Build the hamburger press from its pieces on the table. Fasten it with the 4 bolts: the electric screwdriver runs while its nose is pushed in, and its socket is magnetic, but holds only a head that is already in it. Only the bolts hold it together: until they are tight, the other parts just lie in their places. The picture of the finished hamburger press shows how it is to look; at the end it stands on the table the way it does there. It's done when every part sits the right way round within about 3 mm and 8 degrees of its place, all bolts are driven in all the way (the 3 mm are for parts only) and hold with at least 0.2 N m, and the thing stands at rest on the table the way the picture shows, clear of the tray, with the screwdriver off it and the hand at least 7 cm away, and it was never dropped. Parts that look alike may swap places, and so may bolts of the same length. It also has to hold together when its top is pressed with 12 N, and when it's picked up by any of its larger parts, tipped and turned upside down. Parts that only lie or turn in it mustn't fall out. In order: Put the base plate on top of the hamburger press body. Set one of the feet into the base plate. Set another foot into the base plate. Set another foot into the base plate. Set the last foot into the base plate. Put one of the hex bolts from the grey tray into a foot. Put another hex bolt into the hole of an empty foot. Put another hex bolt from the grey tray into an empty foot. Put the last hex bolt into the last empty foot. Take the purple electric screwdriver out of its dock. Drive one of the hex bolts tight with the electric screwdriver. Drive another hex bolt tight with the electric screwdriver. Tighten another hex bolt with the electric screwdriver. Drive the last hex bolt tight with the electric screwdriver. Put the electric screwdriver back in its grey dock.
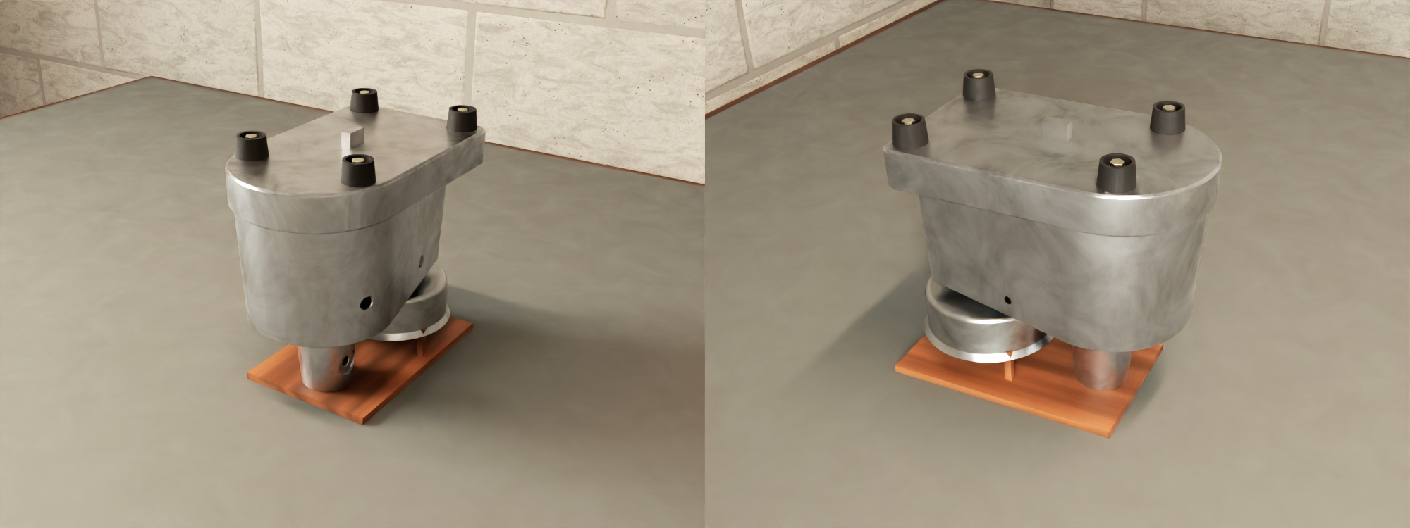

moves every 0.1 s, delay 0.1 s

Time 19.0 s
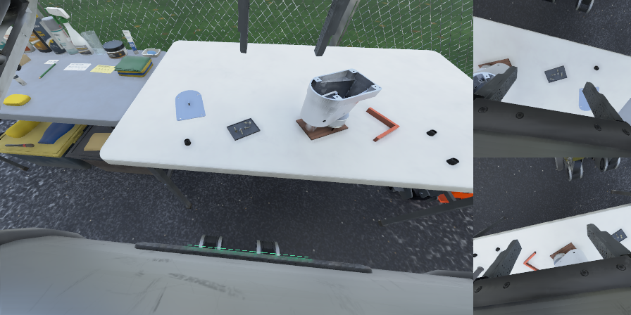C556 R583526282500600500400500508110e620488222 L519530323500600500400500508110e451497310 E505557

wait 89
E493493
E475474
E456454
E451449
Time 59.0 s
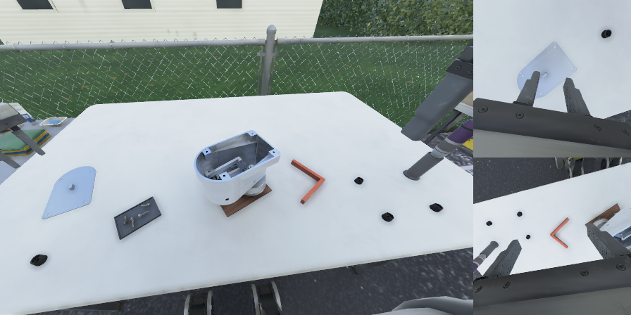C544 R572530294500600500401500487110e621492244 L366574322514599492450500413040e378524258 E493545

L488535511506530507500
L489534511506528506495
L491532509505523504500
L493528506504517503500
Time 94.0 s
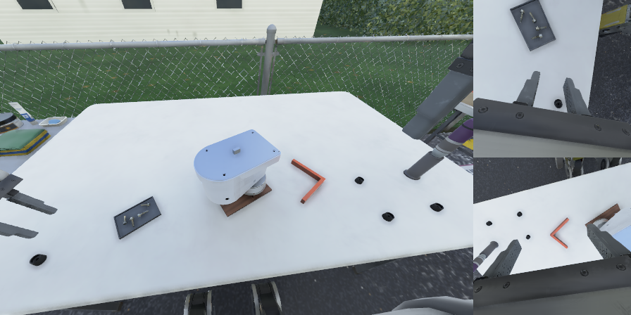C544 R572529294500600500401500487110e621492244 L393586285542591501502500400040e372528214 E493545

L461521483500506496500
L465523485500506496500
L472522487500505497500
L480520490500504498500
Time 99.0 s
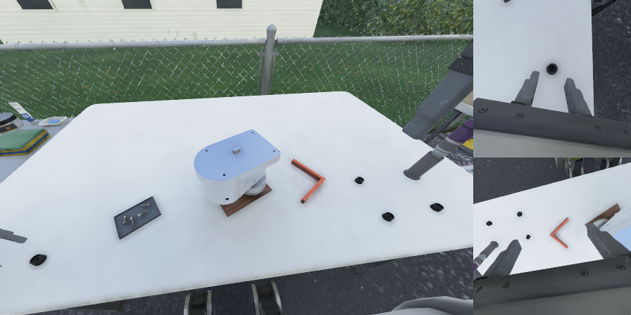C544 R572529294500600500401500487110e621492244 L372602275549587496490500400043e372529215 E493545

L510517498
L512520498500500500494
L511518498
L508513499
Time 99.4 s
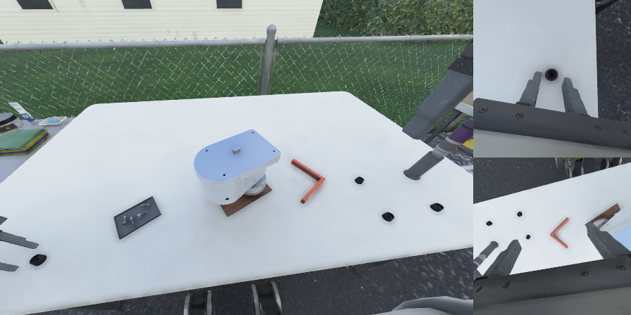C544 R572529294500600500401500487110e621492244 L376608275549587495490500400035e372529216 E493545

L505508500
L503504500
hold
L500500500500500500503
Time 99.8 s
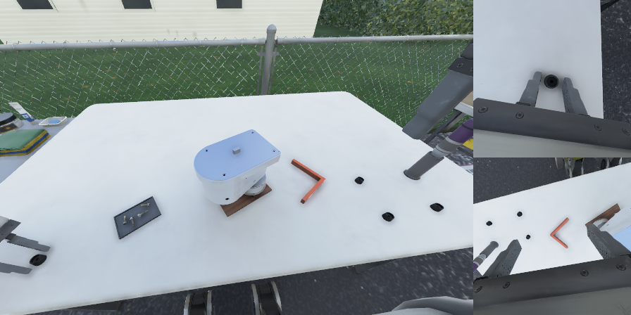C544 R572529294500600500401500487110e621492244 L379612274549587495490500400035e372530217 E493545

L500499500500500500465
hold
hold
hold
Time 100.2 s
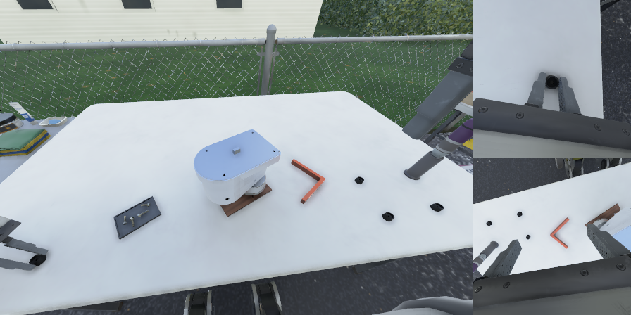C544 R572529294500600500401500487110e621492244 L379612274549587495490500400021e372530217 E493545

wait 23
L500499500
L499496500
L500490501
L503482502500499500500
L507474503500497500500
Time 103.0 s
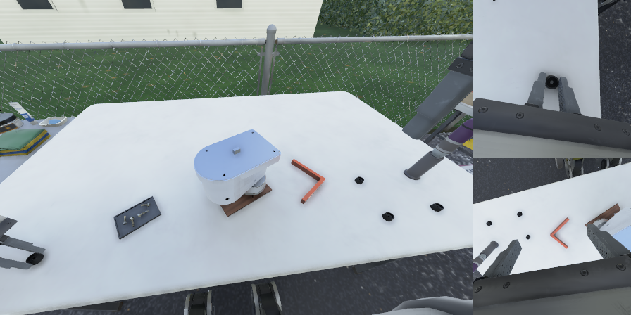C544 R572529294500600500401500487110e621492244 L379609275549587495490500400021e372529216 E493545

L512467505500494500500
L518463508500492499500
L525463511500490499500
L531465513500489500500
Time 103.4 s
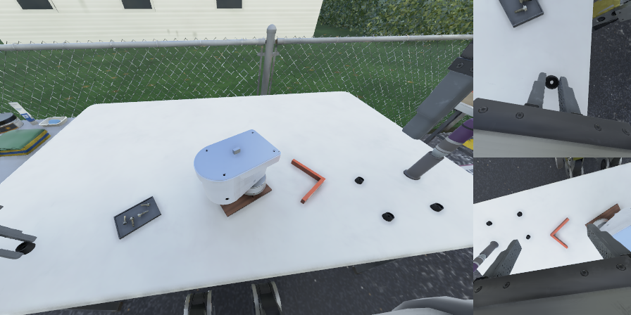C544 R572529294500600500401500487110e621492244 L385594278550587500500500400021e373527210 E493545

L534469515500488500500
L536473516500488499500
L538475517500488499500
L540476517500487499500
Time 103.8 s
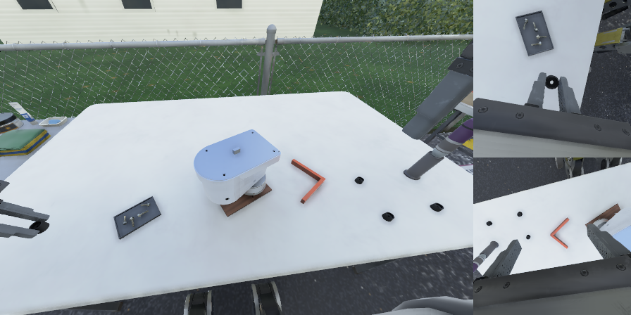C544 R572529294500600500401500487110e621492244 L401581284548587509518500402021e374526207 E493545

L541477517500487499500
L542479518500487499500
L541480519500487500500
L541481518500487500500
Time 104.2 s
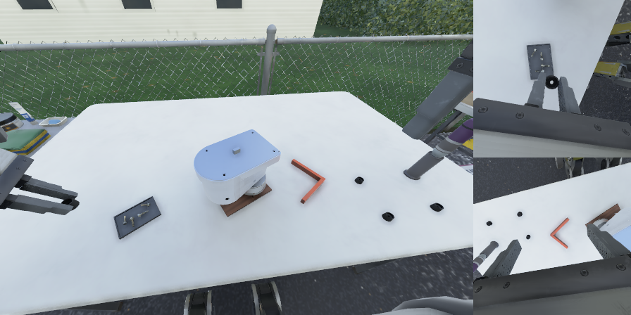C544 R572529294500600500401500487110e621492244 L419571292546587519537500407021e373526212 E493545

L542481518500487499500
L543481519500487499500
L543482519500488500500e501502547
L542483519500488500500
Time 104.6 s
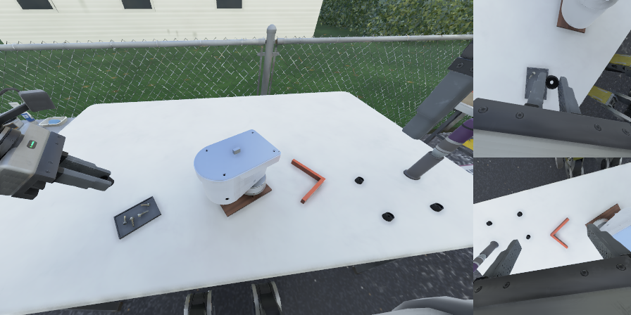C544 R572529294500600500401500487110e621492244 L437563301542587527554500416021e371529227 E493545

L541484519500487499500e509496553
Re498503499 L542485519500487499500
L543486519500487500500e521490557
L543488520500488500500
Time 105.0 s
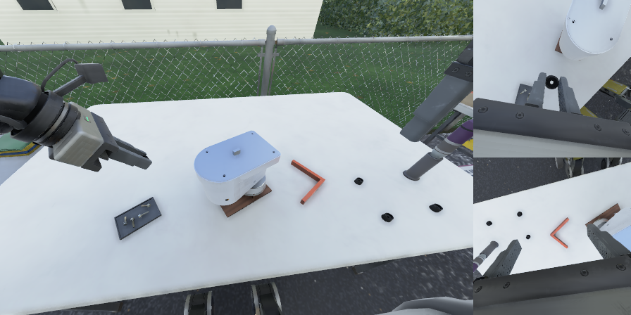C544 R572529294500600500401500487110e621491244 L456556309536587534569500427021e375528251 E493545

L542490521501488500500
L539497520500490499500
L532501518500492499500
L524503514501494500500
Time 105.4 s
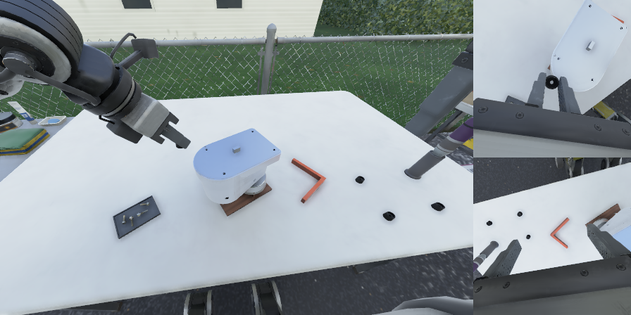C544 R572528294500600500401500487110e620491244 L473552318531587539579500439021e388522273 E493545

L515505509
L507504505500499500500
L502502502
hold
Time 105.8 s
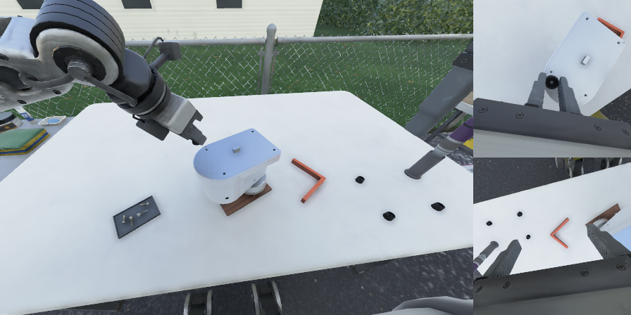C544 R572528294500600500401500487110e620491244 L479554322528586541582500443021e395521281 E493545

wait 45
L501501500
L502503502
L503507505
L504513508
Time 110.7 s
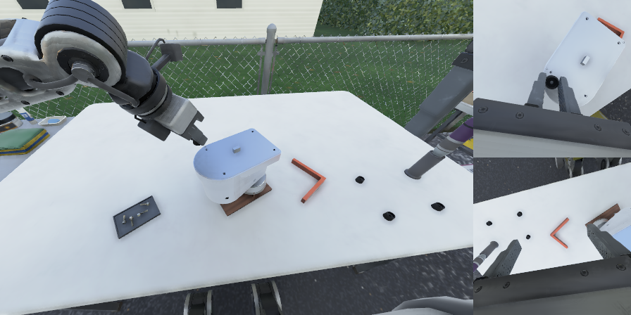C544 R572528294500600500401500487110e620491244 L479554322528587541582500443021e395521281 E493545

L505516509
L505514507
L504512504
L502509502
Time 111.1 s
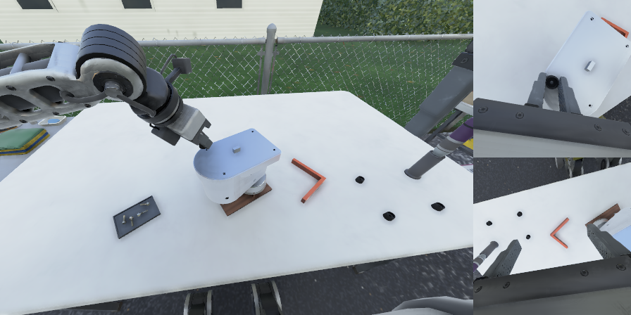C544 R572528294500600500401500487110e620491244 L481560325528587541582500443021e397525283 E493545

L501506501
L500504500
hold
L499501500
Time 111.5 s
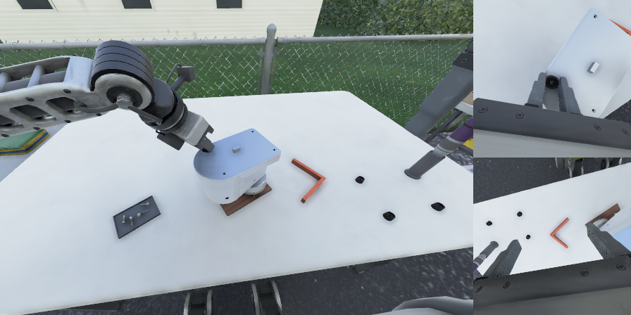C544 R572528294500600500401500487110e620491244 L482563326529586541582500443021e398526284 E493545

L500500500500500500515
L500500500500500500513
hold
hold
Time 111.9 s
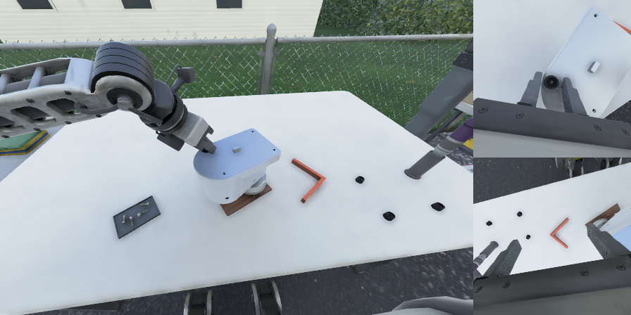C544 R572528294500600500401500487110e620491244 L482564326529586541582500443034e398526283 E493545

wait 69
R501500500500501500500
R503500501501504500500
R505500502501508501500
R507500503502511501500
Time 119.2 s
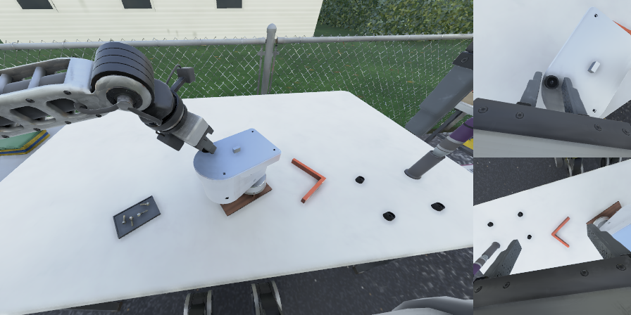C544 R572528295499600501400500492110e621492244 L482564326529586541582500443034e398526283 E493545

R509500503503514501500
R511500504503518501500e505505493
R513501505503521502500
R514502505503523503500
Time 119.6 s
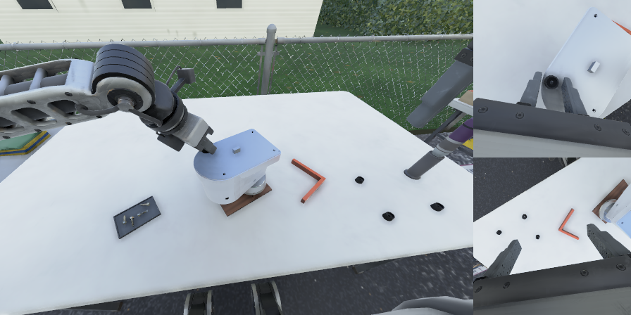C544 R577529296498600505401497516110e622495242 L482564326529586541582500443034e398527283 E493545

R516503505503525503500
R517503506503528504500
R517504506503531505500
R517505507503532506500e505515491
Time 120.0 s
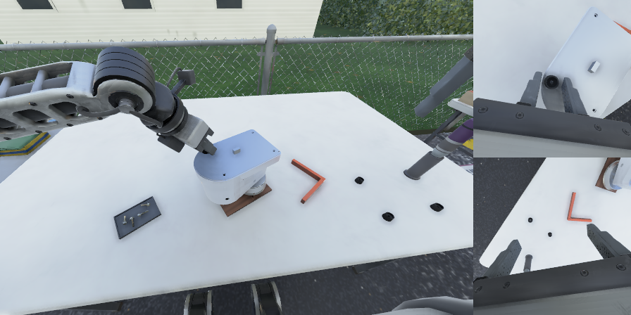C544 R584530299495599511416490553110e625501238 L482565326529586541582500443034e397527283 E493545

R517506508503533506500e506517494
R517507509503534507500e506519497
R516508510502535507500e505520499
R514509510501536508500e505521502
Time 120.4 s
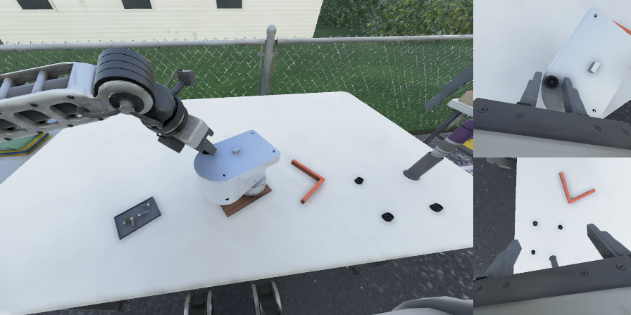C544 R591534303492598519454480586110e628509236 L482565326529586541582500443034e397527283 E493545

R513510511501536508500e505521504
R512510513501536508500e504519505
R510510514501536509500e503518507
R508509515501536509500e503518510
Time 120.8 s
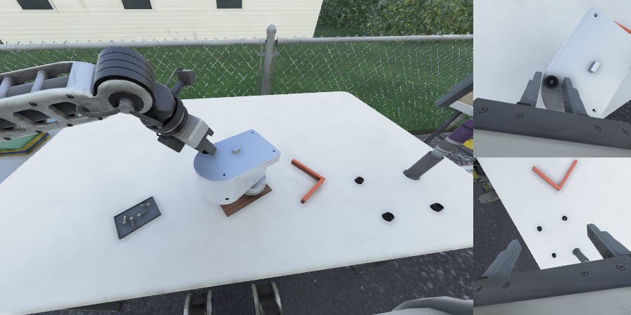C544 R597538308492597525509476597110e630517237 L482565326529586541582500443034e397527283 E493545

R506508516501535508500e502515512
R505507517500534508500e501513513
R504506517501533508500e500511515
R503504517501533507500
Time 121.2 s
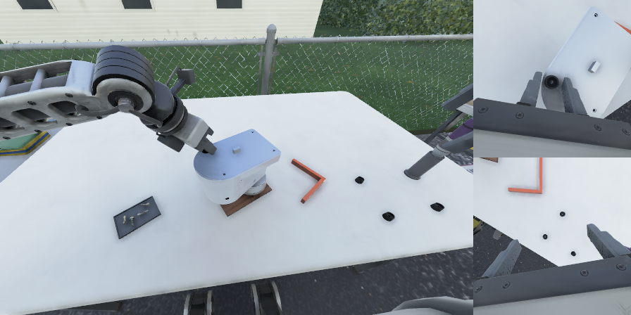C544 R599540315493595529559480578110e630523242 L482564326529586541582500443034e398526283 E493545

R502502517502532507500
R501501517503531506500
R501499517503530505500
R501498516503528505500
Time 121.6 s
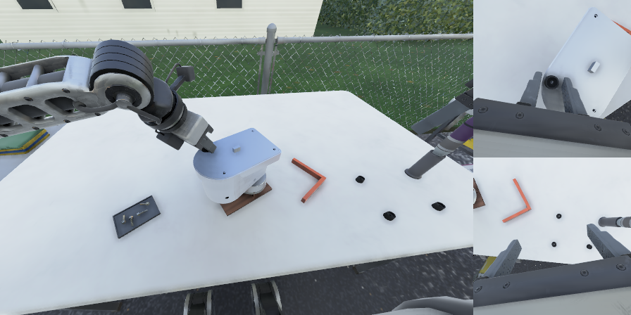C544 R600541323499594534590486541110e630525248 L482563326528586541582500443034e398526284 E493545

R502496515504527504500e498499513
R503495514505525503500
R503494513505524503500e498494508
R503494511505522503500
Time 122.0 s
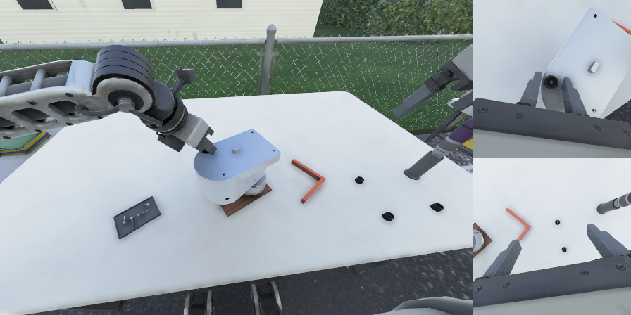C544 R601540329508592539599490502110e629527254 L482565326529587541582500443034e398527284 E493545

R503493510506520503500e498493505
R503494508506518502500e498493504 Le500504500
R503493507505516502500
R503494506504513502500e498495503
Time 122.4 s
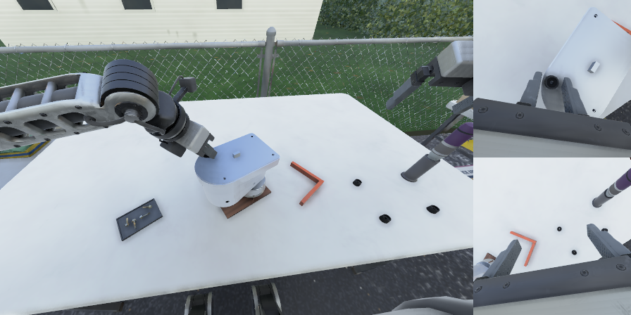C544 R602541333517589543596495472110e629527257 L482568326529586541582500443034e397530283 E493545

R504494505504511501500
R503495503504509501500e499495500
R501497502503506501500
R501497502502504500500
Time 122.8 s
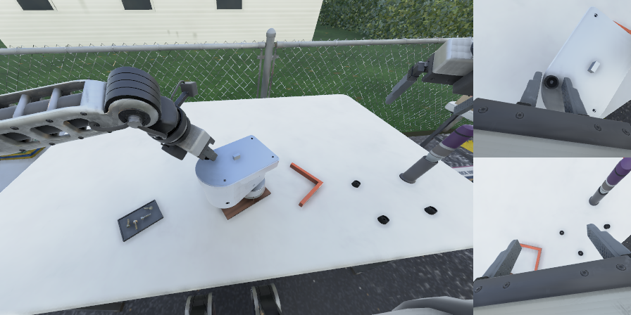C544 R604540335522587544590500457110e628527259 L482570326529586541582500443034e397532283 E493545

hold
hold
hold
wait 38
R501501500500499500500 L500499500
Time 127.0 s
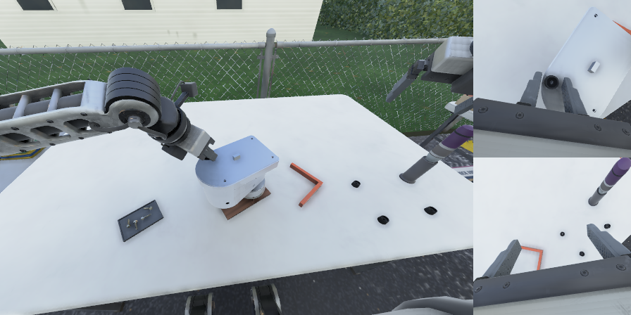C544 R604540335523586545589500455110e628527259 L482570326529586541582500443034e397532283 E493545

R501504500500496500500 L499497499
R502509500500490500490 L498493498
R504517500500483500500 L495487497
R507526499500476500481 L490483495
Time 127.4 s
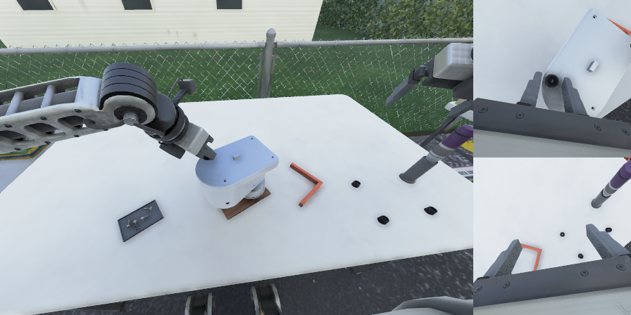C544 R605543336518586547594500465100e629527256 L481568325529586541582500443034e397531283 E493545

R509534499500471500500 L483481494
R510539499500467500489 L475483493
R511543498500466500500 L466487494
R512546497500466501489 L460494495
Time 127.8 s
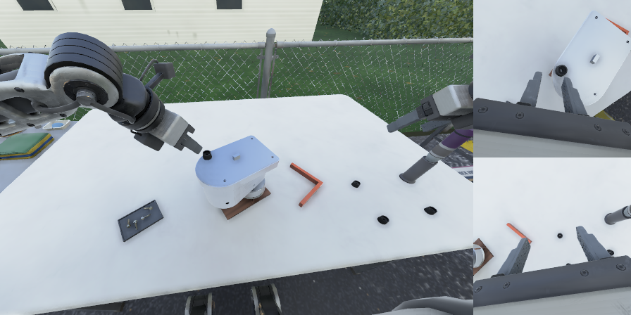C544 R608558335496587550600499509077e630524241 L472560323529586541582500443034e391528278 E493545

R512547497500466500500 L457501496
R512548497500467500490 L455505497
R510548497500468500500 L453507498
R509547497501470499492 L453509498
